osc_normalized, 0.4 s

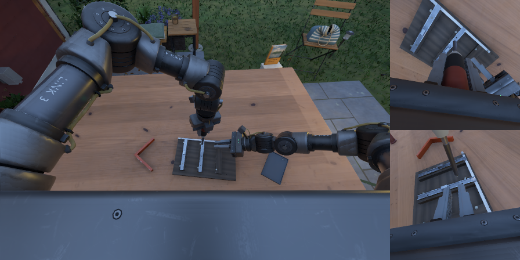R 415 -109 92, 16 88 -45, 98 -21 -7, 13. L 436 -39 187, 0 1 -100, 34 -94 -1, 31. Base. Head 0 60. Camera 117 -2 754, 50 0 -87, 0 -100 0

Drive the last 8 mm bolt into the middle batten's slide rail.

[-0.080, -0.548, -0.065, -0.422, 0.186, -0.074, 0.77, 0.002, -0.016, -0.090, -0.004, -0.003, 0.000, 0.81, 0.000, 0.000, 0.000, 0.000, 0.000]
